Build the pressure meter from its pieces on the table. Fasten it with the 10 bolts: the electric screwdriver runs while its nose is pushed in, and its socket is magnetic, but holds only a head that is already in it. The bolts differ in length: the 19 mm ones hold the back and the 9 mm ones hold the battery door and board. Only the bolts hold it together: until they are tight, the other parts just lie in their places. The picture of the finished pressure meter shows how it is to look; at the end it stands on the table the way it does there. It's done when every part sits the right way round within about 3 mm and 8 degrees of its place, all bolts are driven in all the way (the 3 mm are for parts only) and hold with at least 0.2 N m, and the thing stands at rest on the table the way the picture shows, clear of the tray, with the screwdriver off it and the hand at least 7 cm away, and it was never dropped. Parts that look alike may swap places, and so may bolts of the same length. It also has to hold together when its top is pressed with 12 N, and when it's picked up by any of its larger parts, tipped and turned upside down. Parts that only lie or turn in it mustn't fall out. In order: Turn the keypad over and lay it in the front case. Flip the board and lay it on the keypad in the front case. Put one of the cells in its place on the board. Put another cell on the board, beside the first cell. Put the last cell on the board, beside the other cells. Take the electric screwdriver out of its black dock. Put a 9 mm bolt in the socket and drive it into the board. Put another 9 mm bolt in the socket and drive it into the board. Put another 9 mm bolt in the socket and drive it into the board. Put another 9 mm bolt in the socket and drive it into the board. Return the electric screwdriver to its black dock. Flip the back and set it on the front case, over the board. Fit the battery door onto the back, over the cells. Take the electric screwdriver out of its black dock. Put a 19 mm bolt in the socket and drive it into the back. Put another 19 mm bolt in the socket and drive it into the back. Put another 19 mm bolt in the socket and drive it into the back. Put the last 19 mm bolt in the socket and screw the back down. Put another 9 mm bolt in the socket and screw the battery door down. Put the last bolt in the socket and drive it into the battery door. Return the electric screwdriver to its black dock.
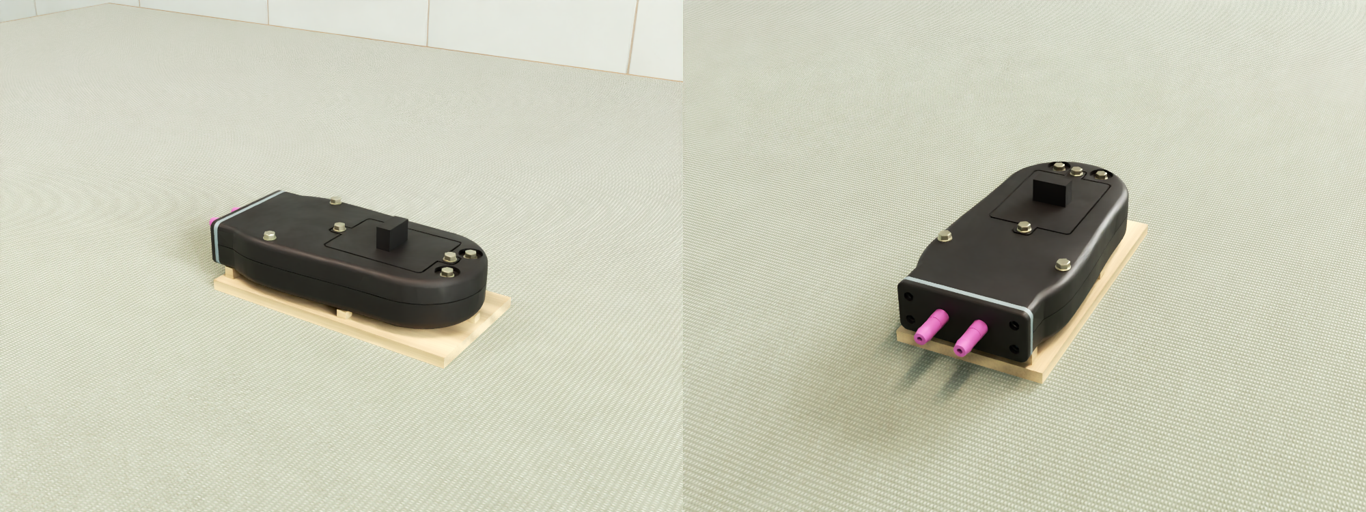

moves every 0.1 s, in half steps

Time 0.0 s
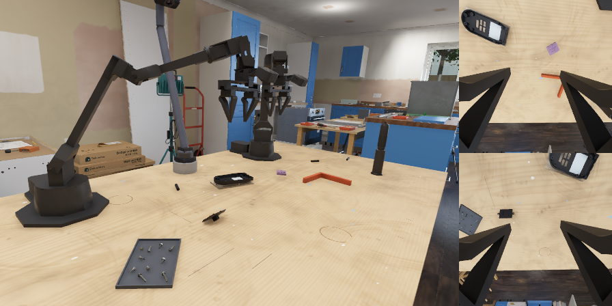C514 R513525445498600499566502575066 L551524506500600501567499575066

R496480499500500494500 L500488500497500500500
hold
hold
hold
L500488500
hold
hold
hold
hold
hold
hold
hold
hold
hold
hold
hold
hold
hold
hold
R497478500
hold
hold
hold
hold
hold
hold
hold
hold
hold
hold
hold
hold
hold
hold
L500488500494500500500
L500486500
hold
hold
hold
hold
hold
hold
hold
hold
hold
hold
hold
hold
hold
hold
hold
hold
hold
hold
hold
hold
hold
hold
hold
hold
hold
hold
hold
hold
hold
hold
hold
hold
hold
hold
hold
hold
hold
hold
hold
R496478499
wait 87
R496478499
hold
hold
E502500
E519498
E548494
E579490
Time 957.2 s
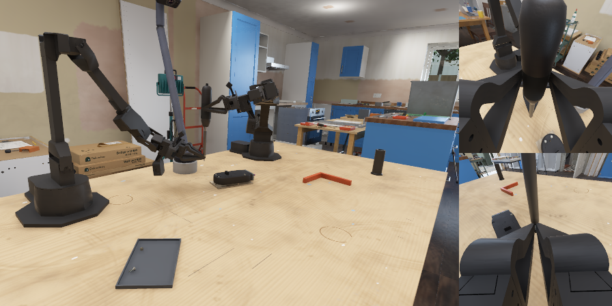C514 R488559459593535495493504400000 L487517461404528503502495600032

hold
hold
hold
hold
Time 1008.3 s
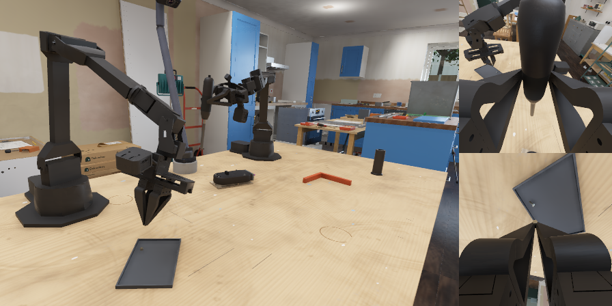C514 R465571375477595481594517469002 L488511456423528443438486577032

R475468584499404523500
R473470578497404524500
R472470573499404525500
R469472568497406527500
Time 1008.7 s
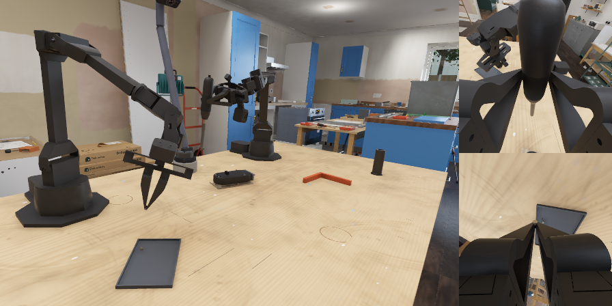C514 R461569386476592471595529514002 L488511456423528443438486577032

R465472563497406527500
R464474559496406528500
R462474553496406528500
R462476547494408529500
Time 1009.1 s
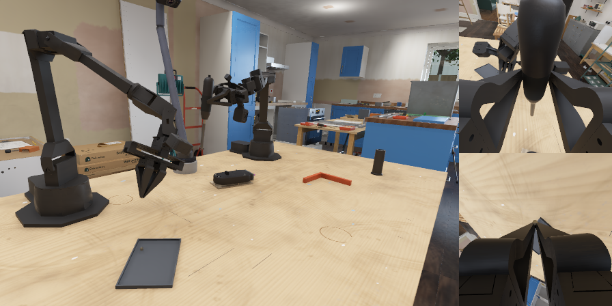C514 R455566397479588457565546561002 L488511456423528443438486577032

R462478542493408531500
R470480538491410532500
R478482536490410533500
R494486538488410535500
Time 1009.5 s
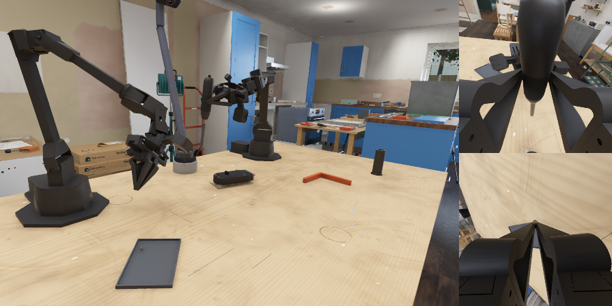C514 R450564404487583446518556581002 L488511456423528443438486577032

R508490542485408537500
R521488548484408539500
R532486554481410539500
R538486560478412538500
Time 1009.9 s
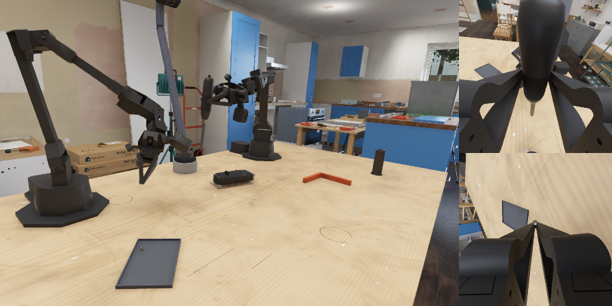C514 R452563410499577436467560573002 L488511456423528443438486577032

R542484565477412537500
R541482570475412538500
R537482574472414538500
R531482580471414537500
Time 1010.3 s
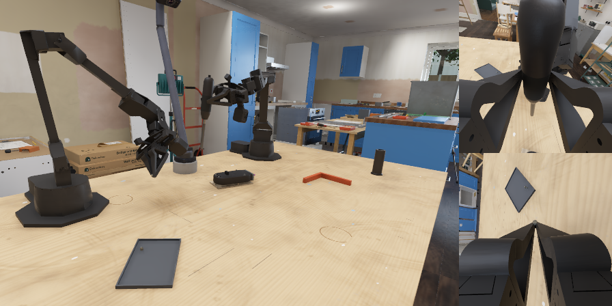C514 R457562420515570430426555539002 L488511456423528443438486577032

R528482582468416534500
R523482586466416533500
R519482587463418533500
R515482591460418533500
